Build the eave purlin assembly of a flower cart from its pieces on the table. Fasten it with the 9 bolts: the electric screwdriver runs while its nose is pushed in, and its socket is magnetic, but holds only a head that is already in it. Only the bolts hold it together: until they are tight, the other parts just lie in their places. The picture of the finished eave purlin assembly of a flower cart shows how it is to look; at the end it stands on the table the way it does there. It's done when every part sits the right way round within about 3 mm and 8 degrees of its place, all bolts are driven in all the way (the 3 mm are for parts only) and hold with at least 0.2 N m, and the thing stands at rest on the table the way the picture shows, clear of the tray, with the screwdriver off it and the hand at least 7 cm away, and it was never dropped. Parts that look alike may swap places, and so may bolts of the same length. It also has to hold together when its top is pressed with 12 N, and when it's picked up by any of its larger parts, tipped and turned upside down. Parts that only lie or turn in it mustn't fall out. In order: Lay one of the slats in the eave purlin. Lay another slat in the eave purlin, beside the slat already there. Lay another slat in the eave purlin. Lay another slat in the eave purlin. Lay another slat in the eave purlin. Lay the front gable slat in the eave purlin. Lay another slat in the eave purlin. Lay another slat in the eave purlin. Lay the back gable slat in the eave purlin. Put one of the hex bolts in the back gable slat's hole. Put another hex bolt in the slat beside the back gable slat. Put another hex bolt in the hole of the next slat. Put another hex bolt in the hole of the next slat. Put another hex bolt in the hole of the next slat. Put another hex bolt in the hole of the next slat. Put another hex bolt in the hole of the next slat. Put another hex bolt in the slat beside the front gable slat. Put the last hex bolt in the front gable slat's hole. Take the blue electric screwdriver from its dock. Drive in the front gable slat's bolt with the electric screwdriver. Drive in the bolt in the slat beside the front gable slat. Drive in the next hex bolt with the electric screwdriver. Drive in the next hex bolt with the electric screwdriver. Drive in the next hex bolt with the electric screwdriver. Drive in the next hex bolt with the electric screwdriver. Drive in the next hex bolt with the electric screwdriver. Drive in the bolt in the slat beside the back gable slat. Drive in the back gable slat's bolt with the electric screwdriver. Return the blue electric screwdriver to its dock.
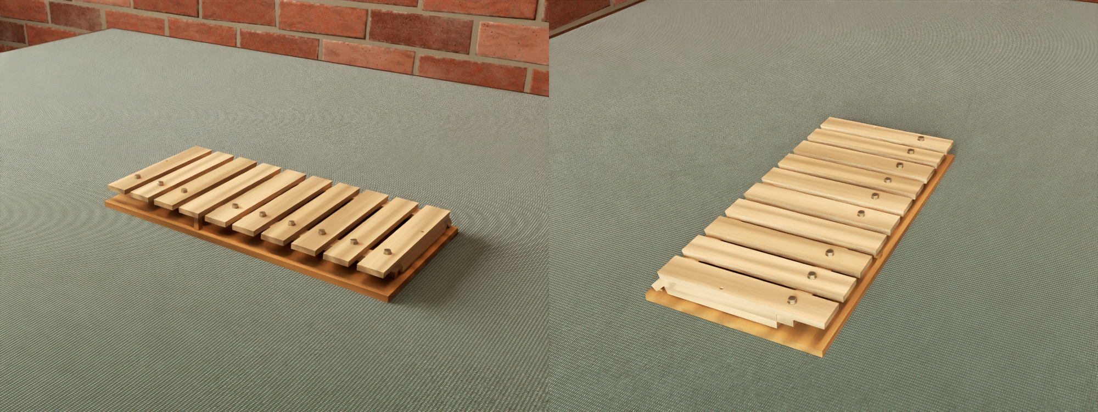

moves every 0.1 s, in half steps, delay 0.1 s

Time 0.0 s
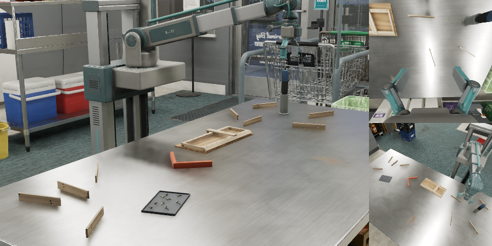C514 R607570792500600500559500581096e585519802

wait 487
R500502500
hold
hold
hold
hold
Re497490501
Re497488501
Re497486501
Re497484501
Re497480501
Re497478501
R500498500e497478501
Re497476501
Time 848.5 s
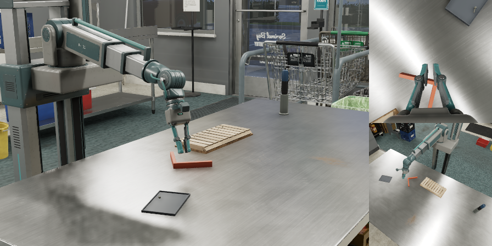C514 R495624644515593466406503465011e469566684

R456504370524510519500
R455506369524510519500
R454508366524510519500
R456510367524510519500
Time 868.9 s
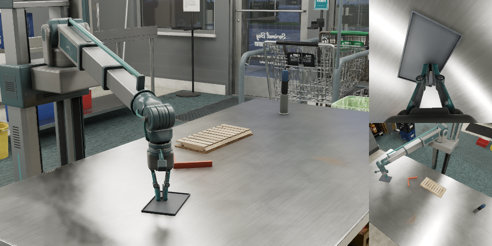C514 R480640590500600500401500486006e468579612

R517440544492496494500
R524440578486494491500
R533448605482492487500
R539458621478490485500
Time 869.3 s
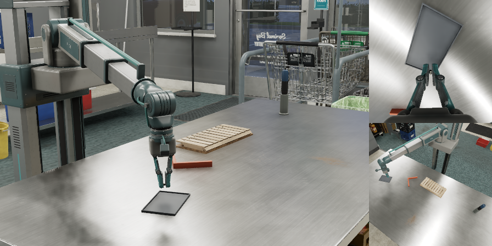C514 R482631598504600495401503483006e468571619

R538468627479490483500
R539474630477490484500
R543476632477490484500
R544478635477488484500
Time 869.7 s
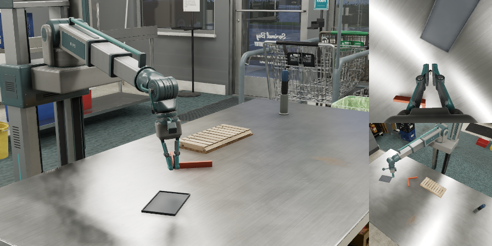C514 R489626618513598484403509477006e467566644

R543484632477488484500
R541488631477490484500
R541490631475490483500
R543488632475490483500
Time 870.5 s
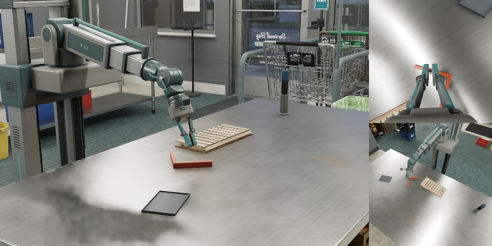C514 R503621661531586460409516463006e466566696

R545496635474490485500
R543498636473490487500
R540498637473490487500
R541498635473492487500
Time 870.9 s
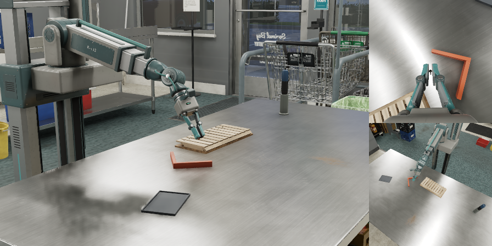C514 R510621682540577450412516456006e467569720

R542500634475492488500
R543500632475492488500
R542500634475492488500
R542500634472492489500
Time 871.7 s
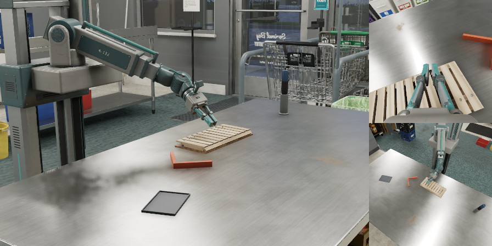C514 R523621725553553433418512444006e470580763

R542506634472494489500
R540506633472494489500
R539512635472494489500
R538518632472496489500
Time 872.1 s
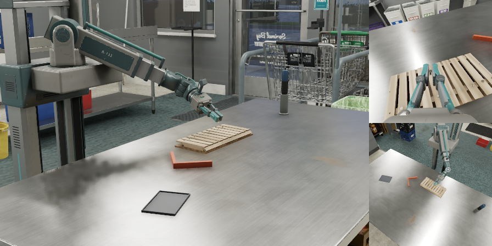C514 R530622747557538428420507440006e474588783

R537528629473496491500
R534532617475498492500
R531536602478498494500
R525536577483498494500
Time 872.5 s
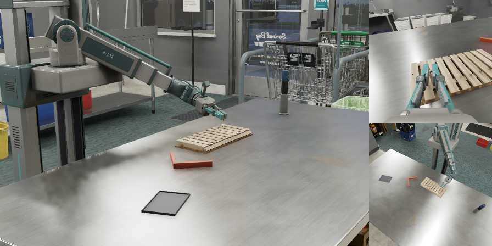C514 R536626767560524424421502438006e480598802

R521534553
R516526530495498497500
R510518516
R505508507498500499500
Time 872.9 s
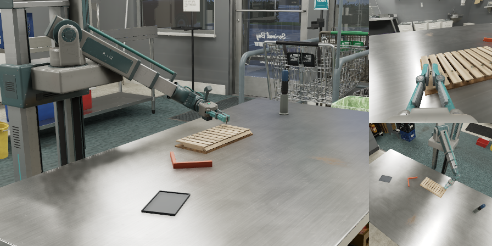C514 R539631776562518423422500437006e484607812

hold
hold
R500500500
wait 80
R500502500
R500504500
R500506500
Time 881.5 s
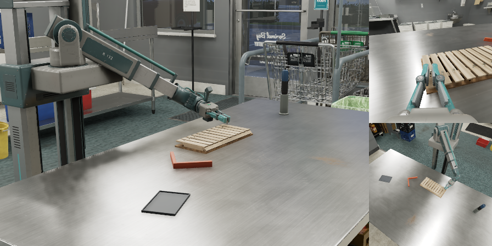C514 R539632776562517423422500438006e484609813

R500506500
R500506500
R502506501
R502506501
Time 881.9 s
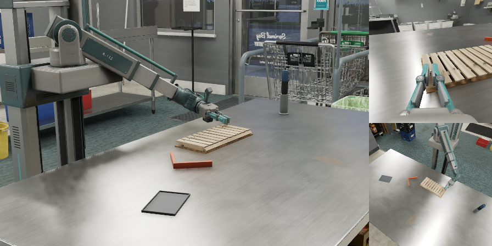C514 R539633776562517423422500438006e484610813

hold
R500506500
R498506499
R498506499
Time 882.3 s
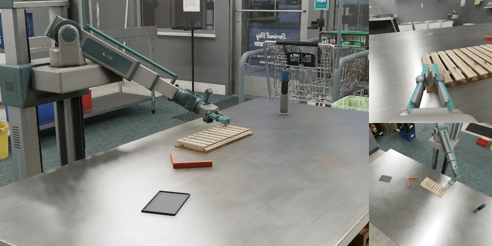C514 R540633777562517423422500438006e485610813

R498506499
hold
R500504500
R501504498
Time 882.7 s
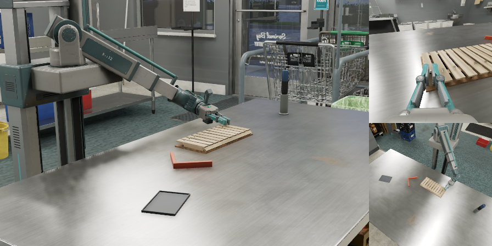C514 R539634776562517423422500438006e484611813

hold
R500502500500500500508
hold
R500500500
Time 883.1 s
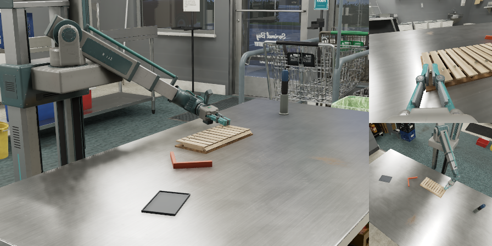C514 R539635776562517423422500438006e484611813

hold
hold
hold
hold
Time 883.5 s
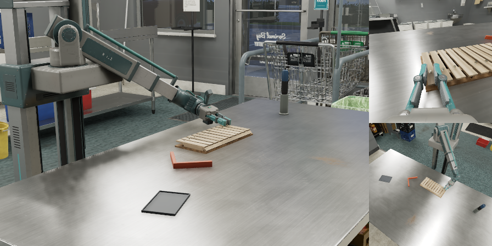C514 R539635776562517423422500438014e485612813

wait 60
R500494500
R500478500
R503456504502500501500
R511428510505500503500
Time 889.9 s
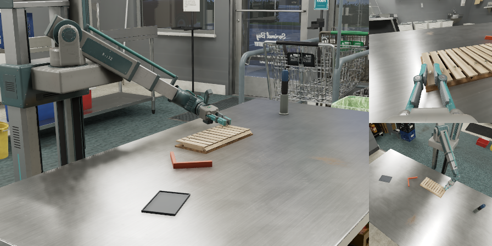C514 R539634776562517423422500438014e484611813

R524408523513500506500
R540398537519500511500
R554398553524502514500
R562404564530502517500
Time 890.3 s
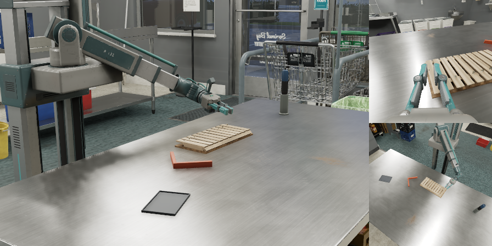C514 R542621779561523424422501438014e487597815

R570410572532502518500
R577418575535502519500
R582422578537502520532
R586428580539504521500
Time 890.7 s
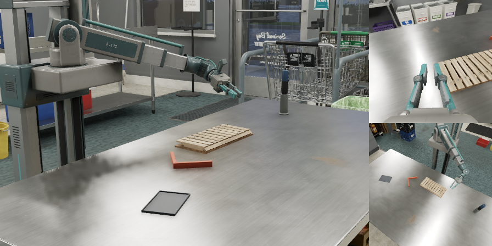C514 R553606790556542429420504440014e499576822

R588432580539504521500
R585436581539504521500
R584440583541504522500
R586444584540506524500
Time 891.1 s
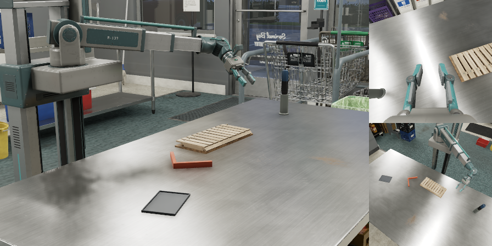C514 R567595803548563439418507443045e516557828

R588446585541506525500
R588450585541506525500
R589454588541508525500
R591456591541508526500
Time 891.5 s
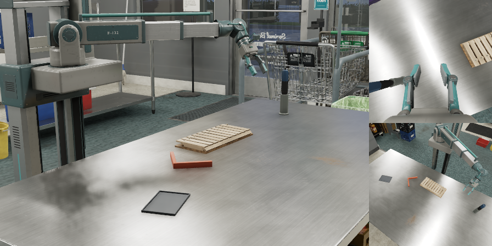C514 R581586816537581454415509447046e536540834

R595460593540508528500
R599466593541508529500
R599472590541508529500
R596480587541508529500
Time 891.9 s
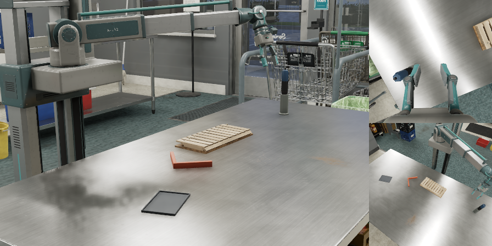C514 R596580831522593472412507453046e560528839

R585490581538508527500
R573500573533508523500
R556512558524506519500
R539520539516504512500
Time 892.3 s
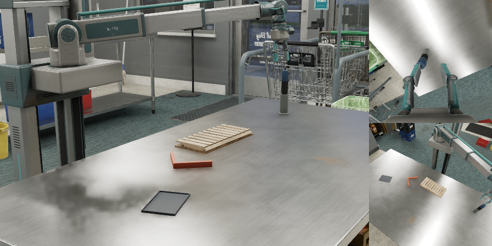C514 R610577845506599492409502458046e583523841

R523524522510502507500
R511518510
R503512504
hold
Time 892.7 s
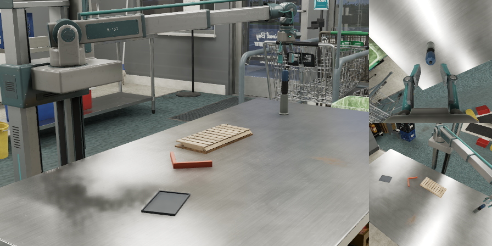C514 R615580850501600499408500460046e591525842

hold
hold
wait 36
R500506500500494500500
R498518499502484501500
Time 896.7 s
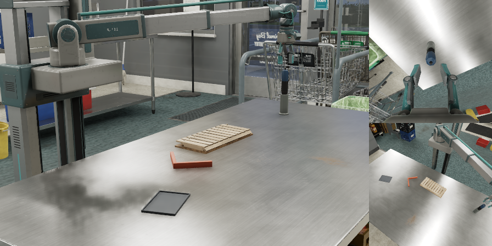C514 R615581850501600500408501460046e591526842

R498534499502478501500
R497552496502480501500
R497564496500486500500
R499570497
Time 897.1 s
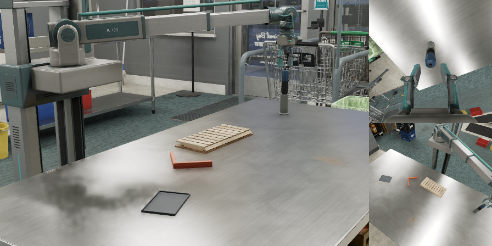C514 R615586850500600500412500452046e591530842

R498570499
R500570500
R500564500
R500554500
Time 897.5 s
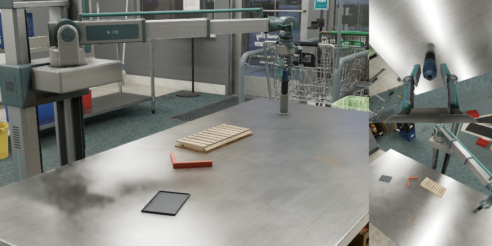C514 R614597849500600500414500449046e591540842

R500540500
R500522500
R500514500
R500508500
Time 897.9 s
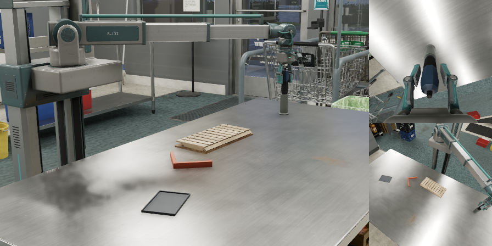C514 R615604849500600500414500449046e591547842

R500508500
R500506500
R500506500
R500506500
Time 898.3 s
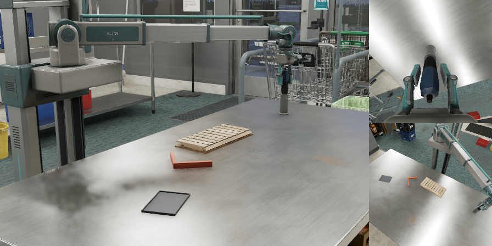C514 R615605849500600500414500449046e591548842

hold
hold
R500500500500500500474
hold
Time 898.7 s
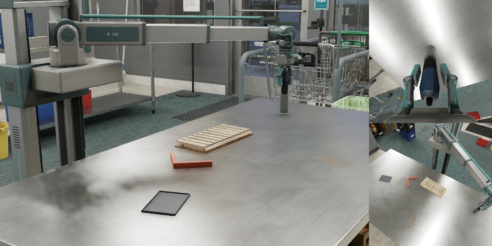C514 R615606849500600500414500449046e591548842

hold
hold
hold
hold
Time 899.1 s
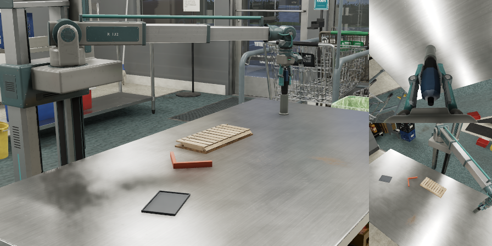C514 R615606849501600500414501449030e591548842

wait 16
R500496500
R500486500
R500472500
R499456502
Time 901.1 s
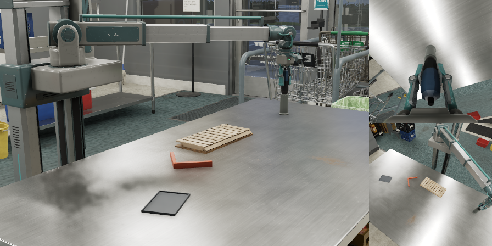C514 R615606849501600500414501449030e591548842

R499446502
R502444501
R503442499
R500442500
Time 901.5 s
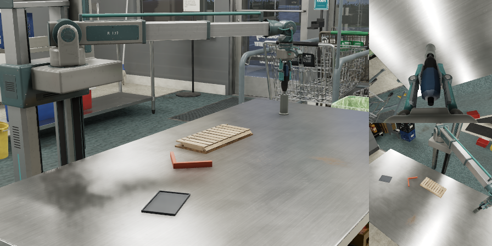C514 R615599849500600500414500449030e591542842

R500442500
R498442499
R498442499
R499444497
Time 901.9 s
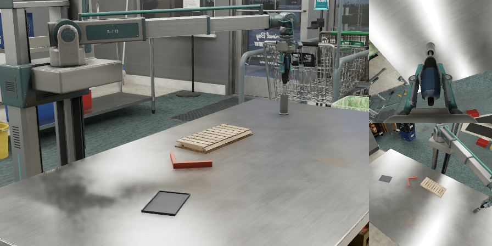C514 R615590849500600500414501449030e591534842

R495446493
R484448483
R463460466
R440476444
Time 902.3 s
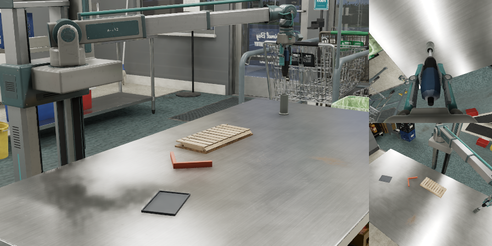C514 R614581848500600500414500449030e590526841

R420490423
R407498408
R401502401
R400506403
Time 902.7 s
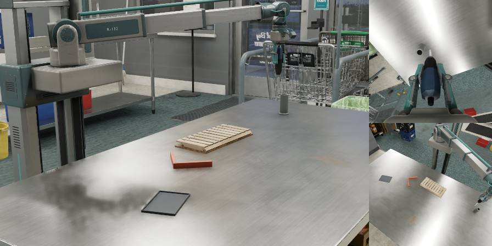C514 R603579838501600500414501449030e579524831

R400508403
R397512401
R397516401
R397518401500500500500
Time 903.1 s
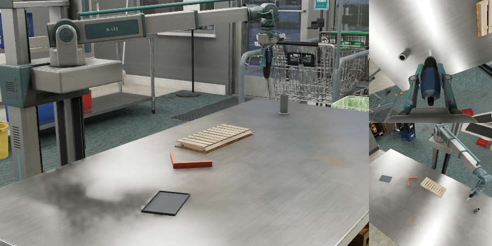C514 R587580822501600500414501449030e562525816

R400520405
R400518403
R402520404
R403522402
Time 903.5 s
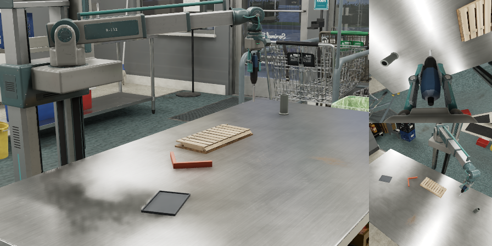C514 R571584806501600501414501449030e546528802

R404526404
R403528402500500500500
R409528404
R417530411
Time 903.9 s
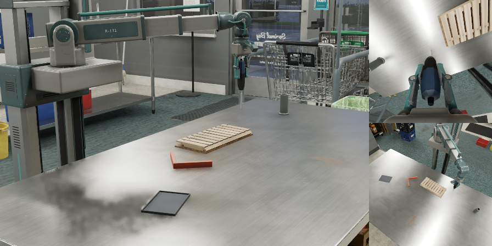C514 R555588791501600501414501449030e530532788

R429530426
R445532444
R460528463
R478522481
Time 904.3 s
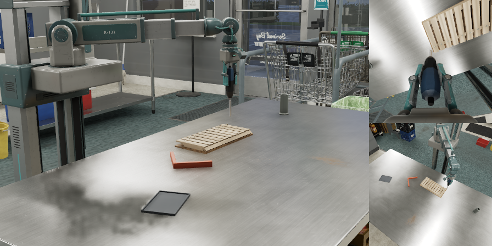C514 R543593778501600501414501449030e517537777

R491512491
R497506496
hold
hold
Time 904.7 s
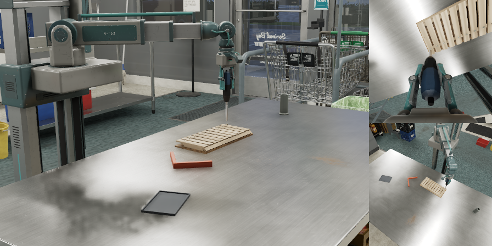C514 R540596775501600501414501449030e515539775

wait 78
R501500498
R500502496
R501506494
R500510496
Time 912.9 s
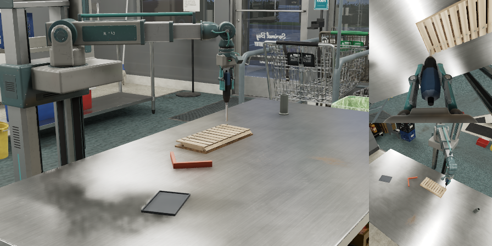C514 R540597775501600501414501449030e515540774

R502512496
R501512498
R503510499
R500510500
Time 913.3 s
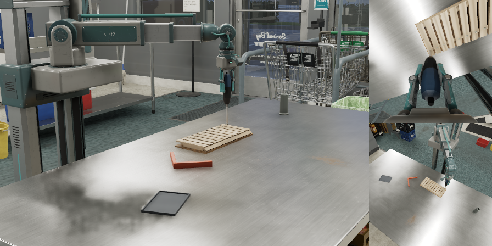C514 R540599774501600501414501449030e515541774

R500510500
R500510500
R502514501
R502514501
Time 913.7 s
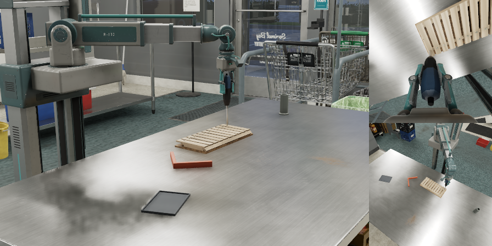C514 R540600774501600501414501449030e515542774

R502514501
R500512500
hold
hold
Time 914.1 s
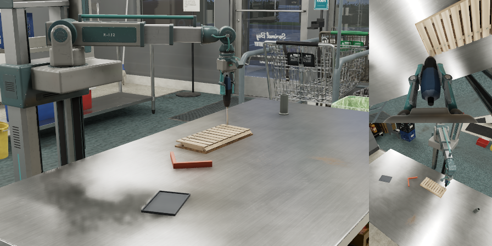C514 R541601774501600501414501449030e515543774

hold
R500510500
hold
hold
